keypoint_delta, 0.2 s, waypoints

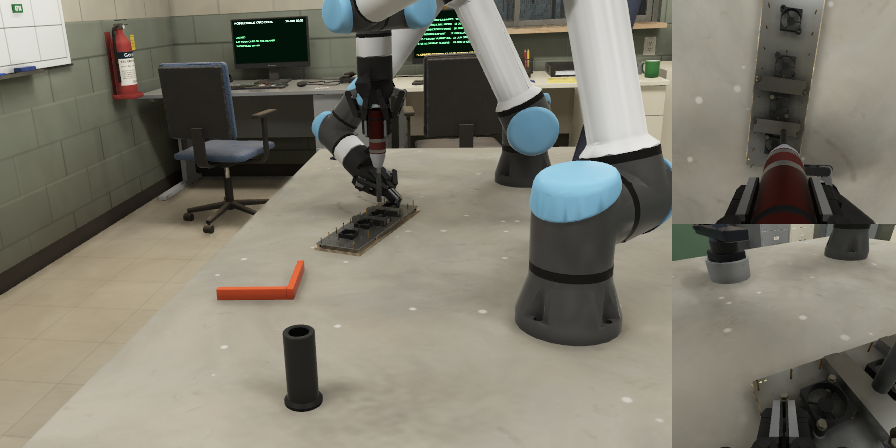R 112 427 1517, 55 50 -67, -78 0 -63, 2. L 77 249 1450, 1 100 1, -94 0 35, 36. Camera 463, -2 31 95, 100 5 0

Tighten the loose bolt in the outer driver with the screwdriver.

R501502499497500499504500504 L526499479509500497492500504
